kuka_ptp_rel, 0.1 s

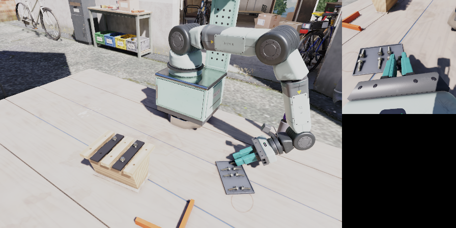R joints -77 77 8 84 -43 80 -15, 176 312 29, 48 -73 -49, -80 -59 10, 18. Camera 817 419 596, -72 -45 -53, -55 84 2

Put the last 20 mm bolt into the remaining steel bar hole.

; hold
